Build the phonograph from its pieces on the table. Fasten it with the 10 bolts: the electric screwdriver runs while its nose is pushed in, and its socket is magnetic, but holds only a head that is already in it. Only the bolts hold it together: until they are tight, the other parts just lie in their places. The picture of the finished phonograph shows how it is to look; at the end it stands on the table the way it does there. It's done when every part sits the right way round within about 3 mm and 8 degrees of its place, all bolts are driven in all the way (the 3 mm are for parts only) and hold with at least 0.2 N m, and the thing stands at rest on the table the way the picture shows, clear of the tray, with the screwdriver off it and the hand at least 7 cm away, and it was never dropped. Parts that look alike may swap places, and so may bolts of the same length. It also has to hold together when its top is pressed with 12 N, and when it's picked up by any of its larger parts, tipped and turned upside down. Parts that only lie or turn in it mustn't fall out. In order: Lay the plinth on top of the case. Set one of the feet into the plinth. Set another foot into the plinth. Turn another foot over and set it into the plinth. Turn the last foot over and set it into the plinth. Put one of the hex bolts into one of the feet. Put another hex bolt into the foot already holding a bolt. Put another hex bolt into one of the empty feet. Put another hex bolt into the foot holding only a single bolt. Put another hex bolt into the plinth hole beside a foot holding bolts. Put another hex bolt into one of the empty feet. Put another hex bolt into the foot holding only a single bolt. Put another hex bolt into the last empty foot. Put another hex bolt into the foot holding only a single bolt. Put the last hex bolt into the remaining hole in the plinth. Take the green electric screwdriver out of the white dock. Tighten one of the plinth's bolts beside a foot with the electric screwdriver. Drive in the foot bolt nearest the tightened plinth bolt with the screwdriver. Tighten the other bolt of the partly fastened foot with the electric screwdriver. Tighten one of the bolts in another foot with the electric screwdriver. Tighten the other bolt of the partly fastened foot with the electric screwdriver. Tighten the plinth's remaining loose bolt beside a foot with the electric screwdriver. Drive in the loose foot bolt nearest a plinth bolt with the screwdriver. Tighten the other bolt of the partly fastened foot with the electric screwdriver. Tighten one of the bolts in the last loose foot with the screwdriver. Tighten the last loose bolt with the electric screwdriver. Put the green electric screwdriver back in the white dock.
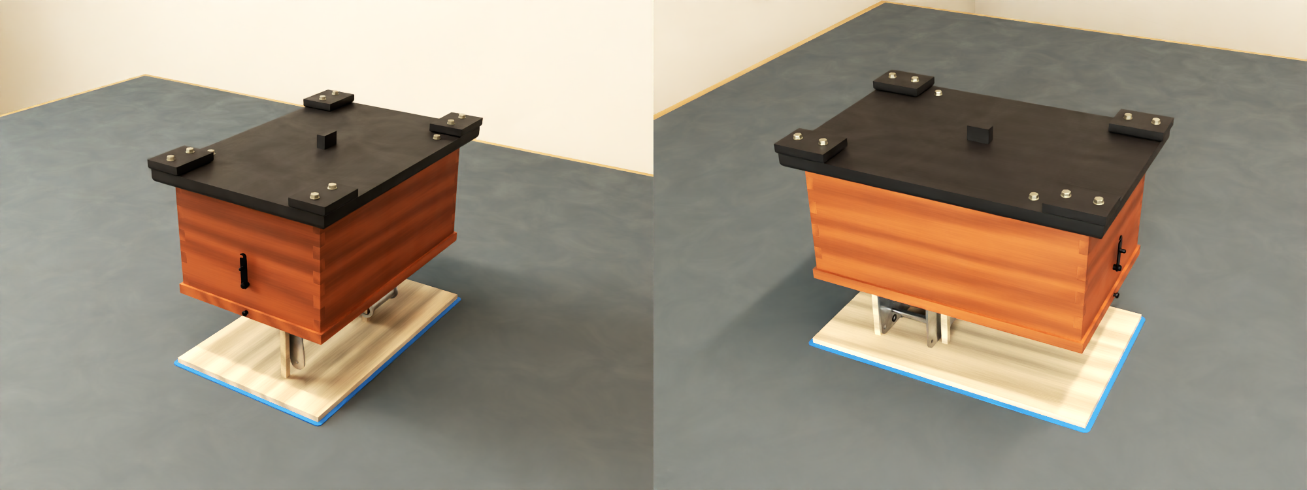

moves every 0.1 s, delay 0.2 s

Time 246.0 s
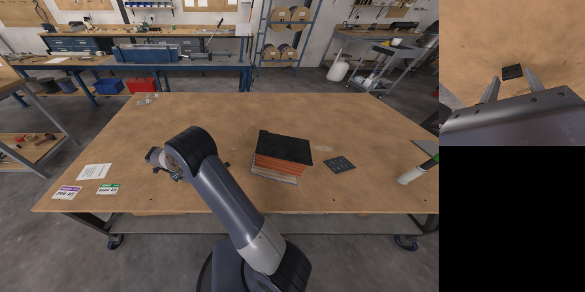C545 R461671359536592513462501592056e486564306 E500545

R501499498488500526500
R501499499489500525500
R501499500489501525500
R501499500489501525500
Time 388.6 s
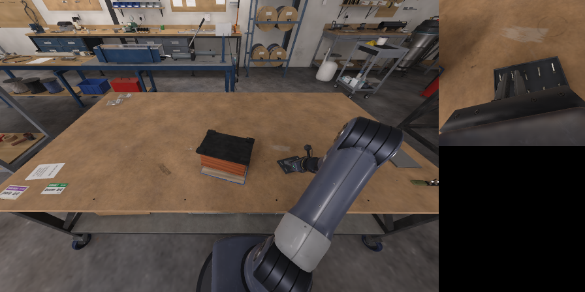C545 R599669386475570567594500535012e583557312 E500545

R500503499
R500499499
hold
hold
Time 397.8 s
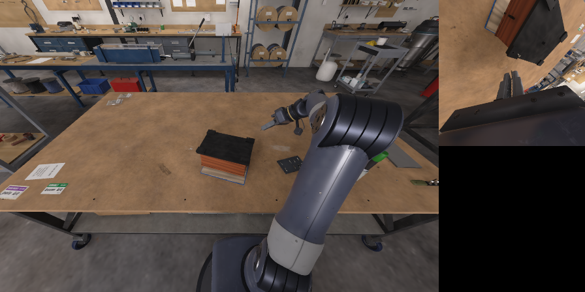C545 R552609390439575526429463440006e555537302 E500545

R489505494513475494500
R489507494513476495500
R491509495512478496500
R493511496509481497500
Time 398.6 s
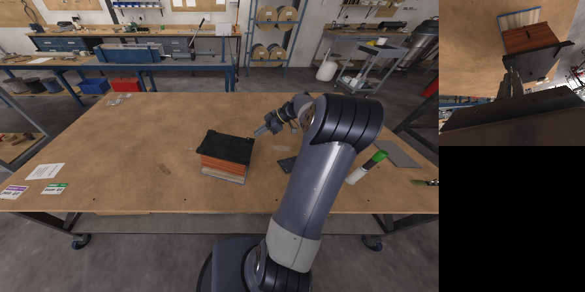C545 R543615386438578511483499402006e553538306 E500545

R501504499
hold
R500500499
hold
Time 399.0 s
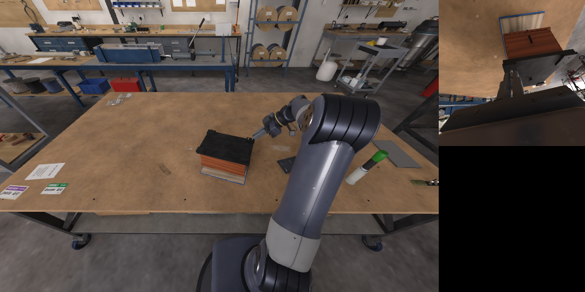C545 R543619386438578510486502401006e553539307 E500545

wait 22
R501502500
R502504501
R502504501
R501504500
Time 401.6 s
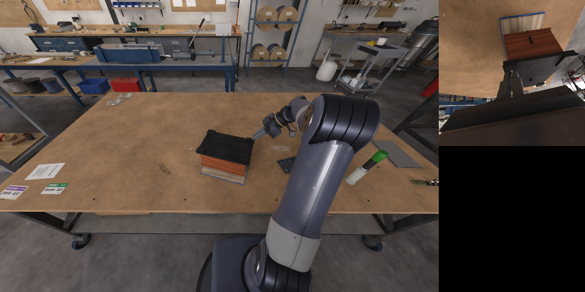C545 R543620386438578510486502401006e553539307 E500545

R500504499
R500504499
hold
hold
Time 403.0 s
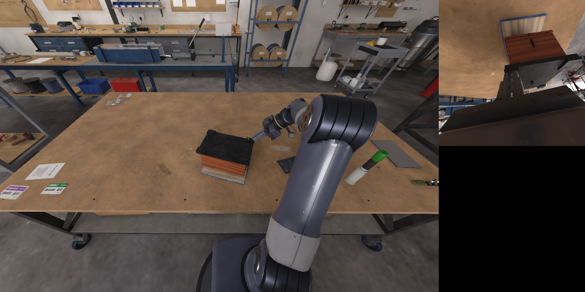C545 R543622386438578510486502401007e554540308 E500545

hold
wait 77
R501498499
R501495499
R502492500
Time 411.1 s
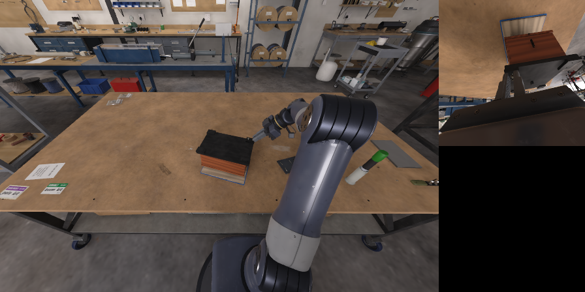C545 R543622386438578510486502401010e554540308 E500545

R504489500499501500500
R507487500497505501500
R509485500496510502500
R511487501494514503500
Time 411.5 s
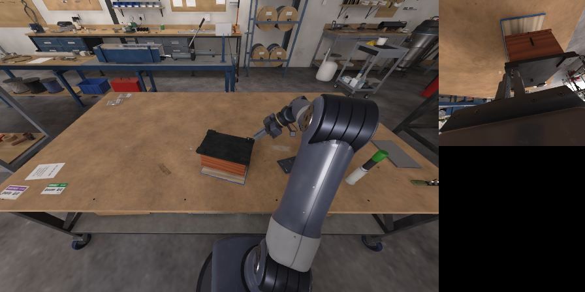C545 R544619386438578510485501401010e554539307 E500545

R513491502491519503500
R515495504490523504505
R516496504489525506500
R518498504488526507500
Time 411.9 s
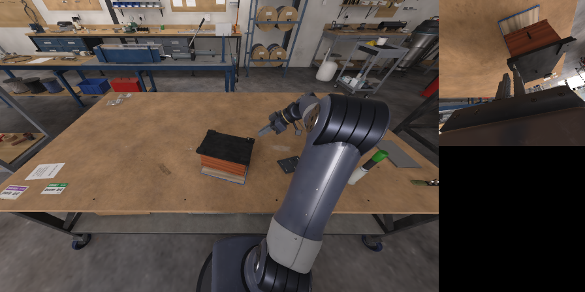C545 R549614387438577516465491407010e555538305 E500545

R518500504488526507497
R517501504488526508500
R518501504488526509500
R518501504489525509500
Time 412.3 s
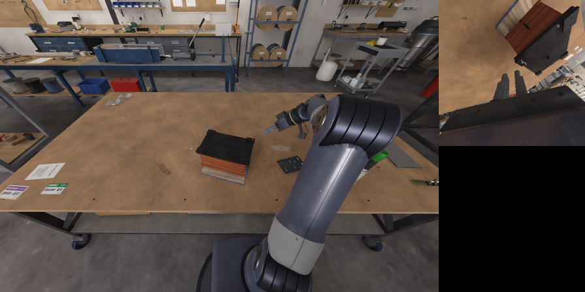C545 R557614389439575526434471430012e558538303 E500545

R518502503489525509500
R519503503489525510500
R520504503489525511500
R520505503490525511500
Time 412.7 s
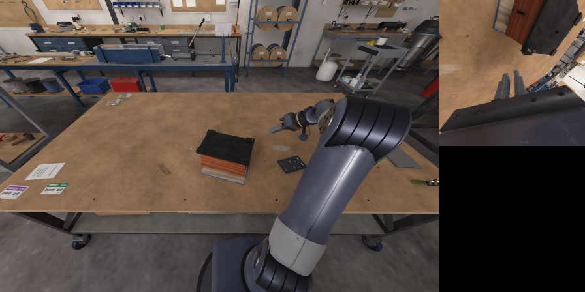C545 R565614391441572537419451467012e561538302 E500545

R520506502490524511500
R521507501489525512500
R520508501490525513500
R520509500490524513500
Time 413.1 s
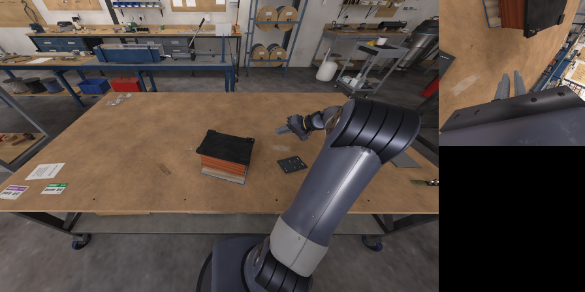C545 R574617393445569547425435507012e564539302 E500545

R522510499490524513500
R523511498491525514500
R522512497491525514500
R522513496491523514500
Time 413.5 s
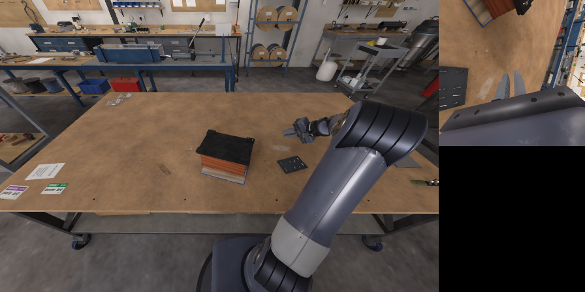C545 R583621393451566556448426542012e568540301 E500545

R522514495492524515500
R523515494492524515500
R523517493492524514500
R523519493492524515500
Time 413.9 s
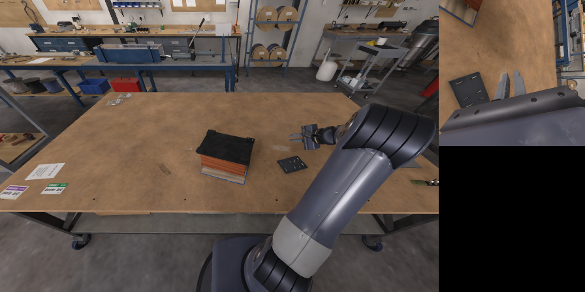C545 R593627391458564565487425565012e572542301 E500545

R523519492492524515500
R522519491493524515500
R522520490493524515500
R522521488493524515500
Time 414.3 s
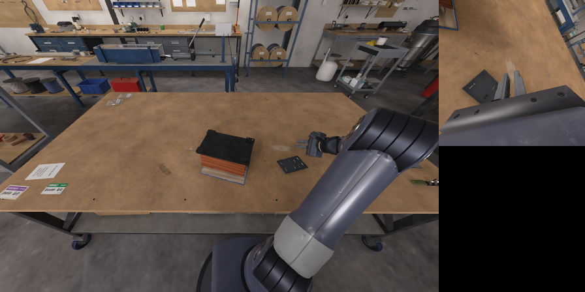C545 R604635388468564570529436571012e576544301 E500545

R521523486493524516500
R521525484493524516500
R521525483494524515500
R519526483494523514500
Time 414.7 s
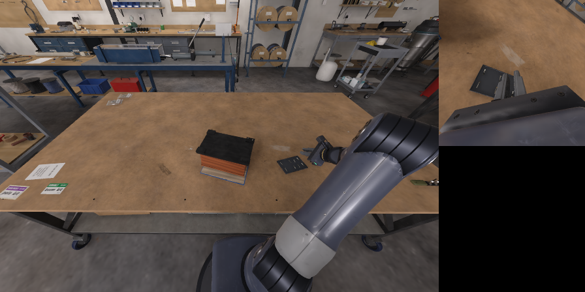C545 R613645383479565573567455559012e581547301 E500545

R516527483494521513500
R512524484496517510500
R509519488497513507500
R506515492498509505500
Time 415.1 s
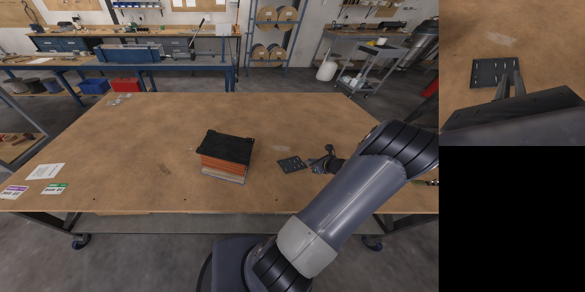C545 R622657376489568573591478534012e587551301 E500545

R502509496499504502500
R500504498
hold
hold
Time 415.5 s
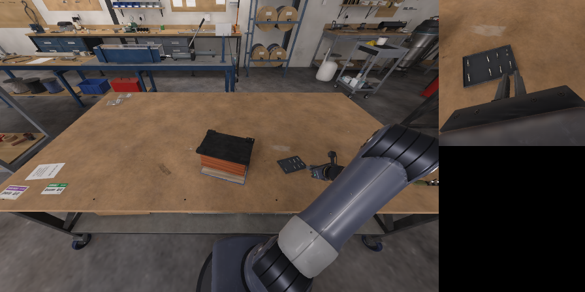C545 R624664372494569572597486522012e590553301 E500545

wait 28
R499500501
R499501504
R499503509
R498504512
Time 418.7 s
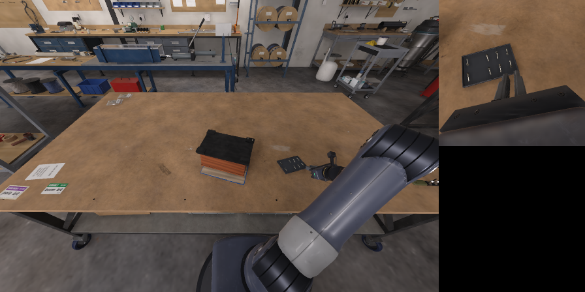C545 R624664372494569572597486522012e590553301 E500545

R497504514
R496504516
R497504514
R498502510
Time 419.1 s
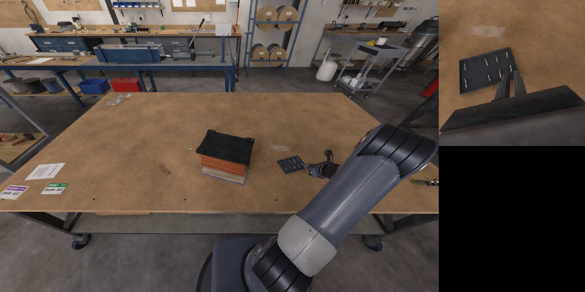C545 R624666377494570572597486522012e590556305 E500545

R498501506
hold
hold
hold
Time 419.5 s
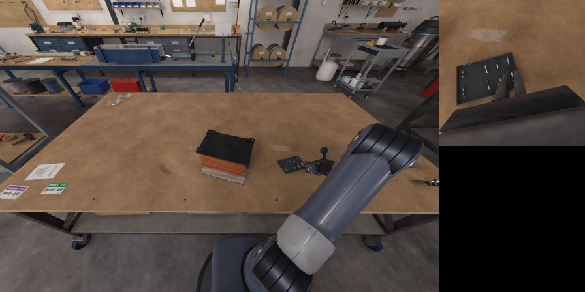C545 R623668382494570572597486522012e589558308 E500545

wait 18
R500500499
R500502499
R500503499
R500503499
R500502499
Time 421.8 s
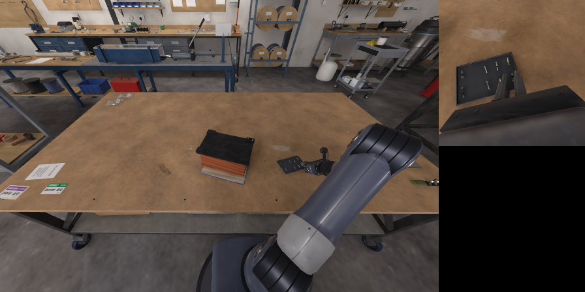C545 R623668382494569572597486522012e590558308 E500545

R500502499
R499502499
R499503499
R500499500
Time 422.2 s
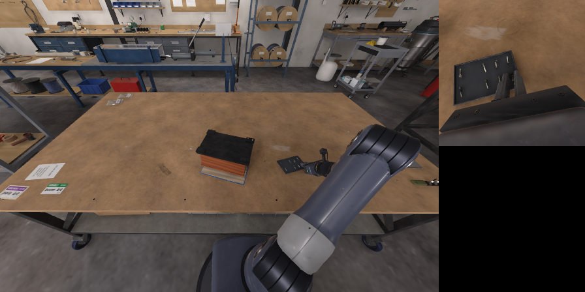C545 R623669382494569572597486522012e590559308 E500545

hold
hold
R499500499
hold
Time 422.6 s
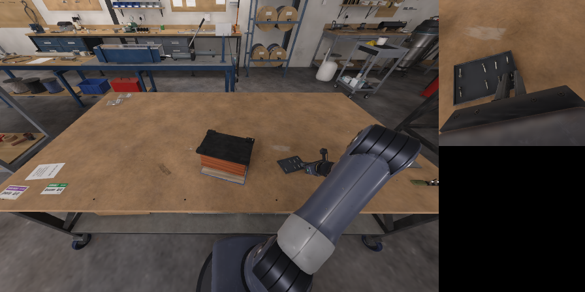C545 R623669382494569572597486522012e590559308 E500545

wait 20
R500499500500500500488
hold
hold
hold
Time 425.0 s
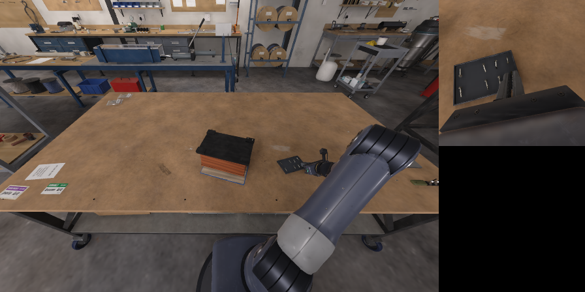C545 R623669382494569572597486522007e590559308 E500545

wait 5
R499500499
hold
hold
hold
hold
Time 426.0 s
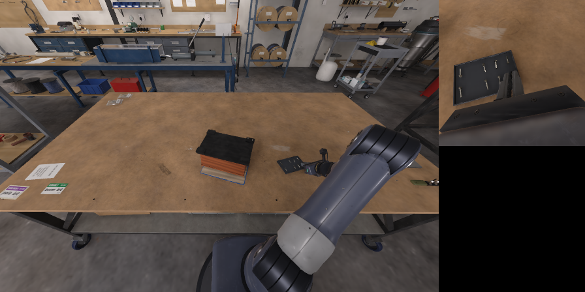C545 R623669382494569572597486522006e590559308 E500545

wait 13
R500499500
R500496500
R499492501500499499500
R497486502501497498500
R494480505502494497500
R490474509503489494500
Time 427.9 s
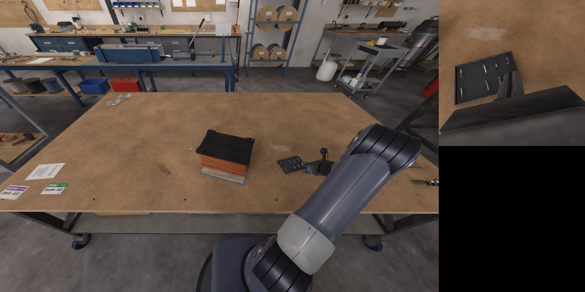C545 R623668382494570572596485522006e590558308 E500545

R485468512504484491500
R478466513506480489500
R474465513507476487500
R473466512507475486500
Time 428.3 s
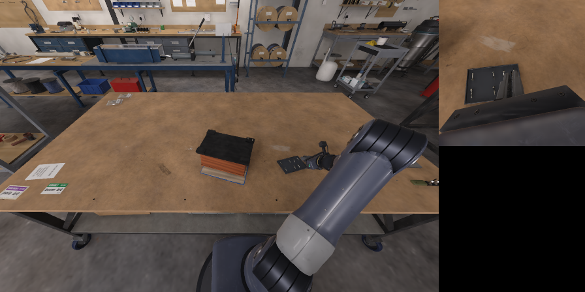C545 R619657386489567573590476537006e585553306 E500545

R471466510507475486500
R469468508507475485500
R469470506507475485500
R470472504508475485500
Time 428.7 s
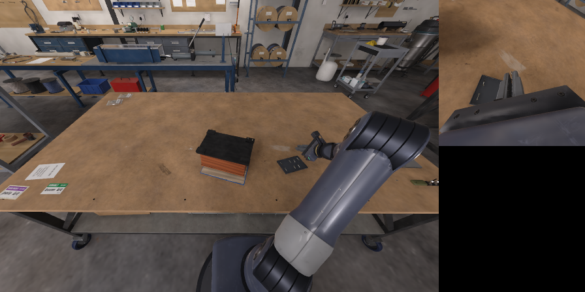C545 R607642392475564573563454562006e578547304 E500545

R469473501508475485500
R469475499508475486500
R470477497508475486500
R471479495508475486500
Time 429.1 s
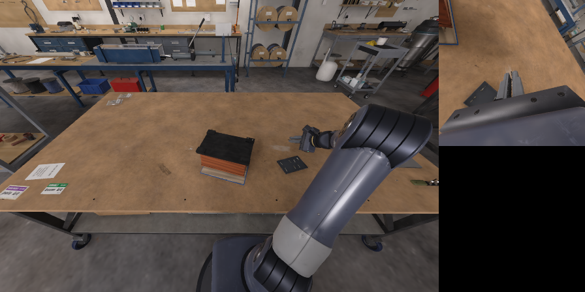C545 R593629394463563568523435572006e571542302 E500545

R471481493509475486500
R472482492509475486500
R472483491509475487500
R474486490509475487500
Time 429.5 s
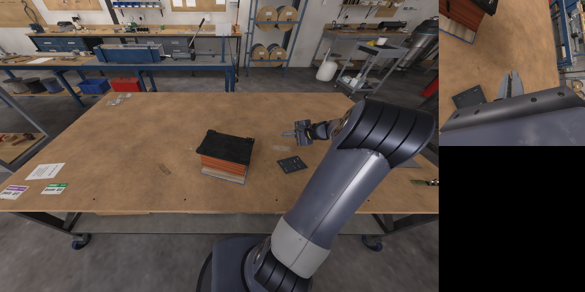C545 R580620392453564560481426564006e565538299 E500545

R475487489509474487500
R475489488509474488500
R474489488510474489500
R476491487511475489500
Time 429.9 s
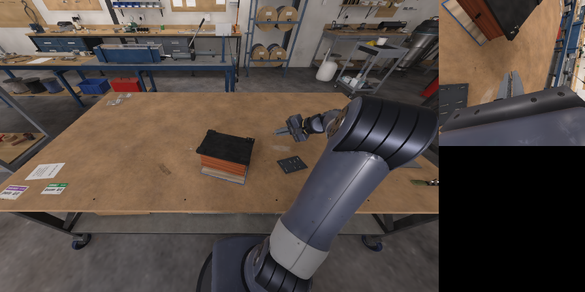C545 R569614388445567550445426539006e560535296 E500545

R477493486511474489500
R479495485510474490500
R480496485510474491500
R480497484511473491500
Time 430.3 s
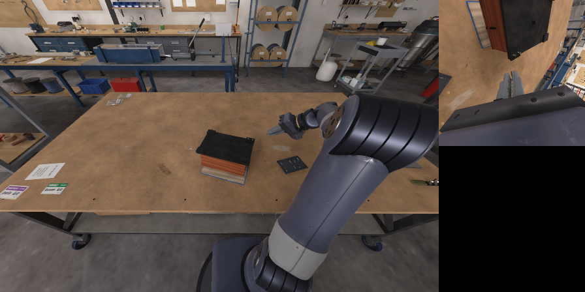C545 R558610383440571538424435500006e555533293 E500545

R479498484512473492500
R480499484511474493500
R481499483511473494500
R482501483511472494500
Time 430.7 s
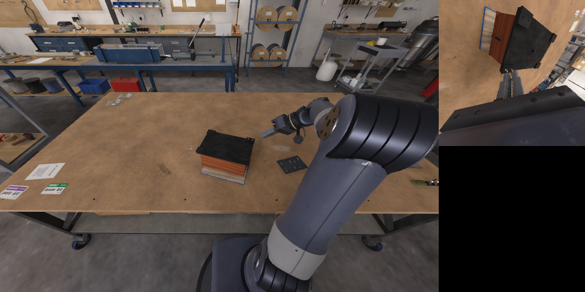C545 R548609376437574525424449459006e552531291 E500545

R482502483512472495500
R483502484512473496500
R484502484511473497500
R484504483511472498500
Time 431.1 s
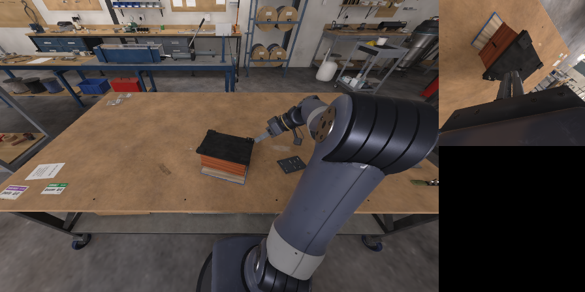C545 R540609369437576512445466424006e549530290 E500545

R485505483512472499500
R486506483512472500500
R488507485510474500500
R490510487508479501500
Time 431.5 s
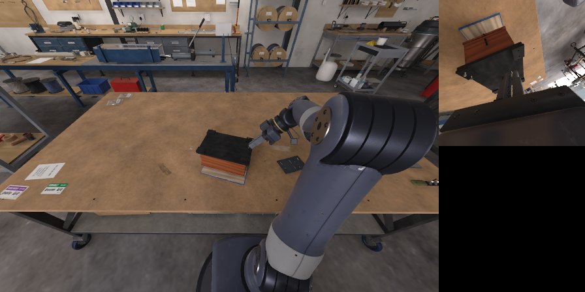C545 R531612364437578497484484403006e546531291 E500545

R492513489507483501500
R495512493505489501500
R497510495503493501500
R499508497
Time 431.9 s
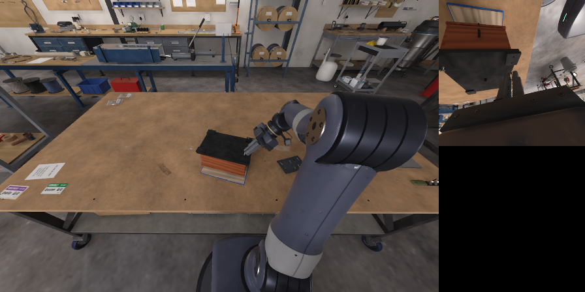C545 R527617358439578487517497402006e545531293 E500545

R500506499
hold
hold
hold
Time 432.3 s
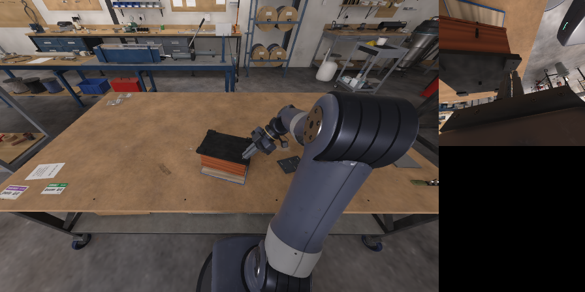C545 R526621357439578485523500403006e545532294 E500545

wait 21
R501501499
R501503499
R501504499
R501504499
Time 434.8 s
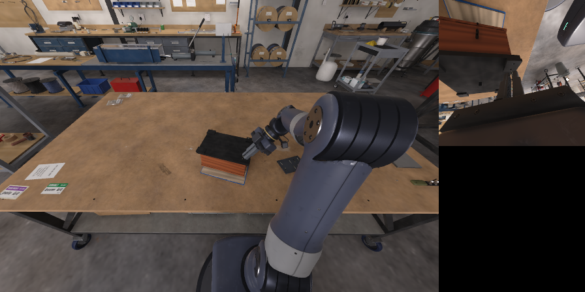C545 R526621357439578485523500403006e545532294 E500545

R500504500
R500504500
hold
hold
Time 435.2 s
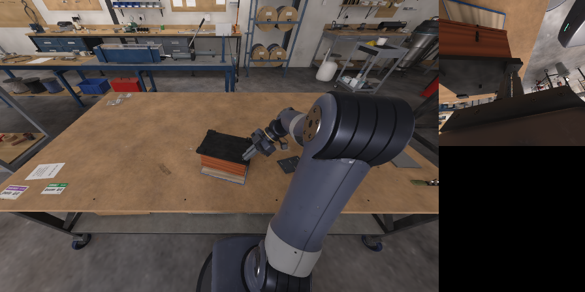C545 R526623357439578485523500403006e546532295 E500545

R500500499
hold
hold
hold
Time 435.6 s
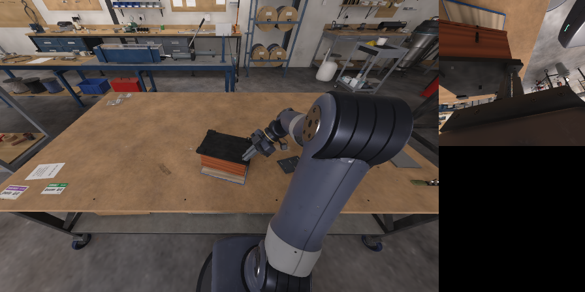C545 R526624357439578486523500403006e546532296 E500545

hold
hold
hold
R501500500500500500515
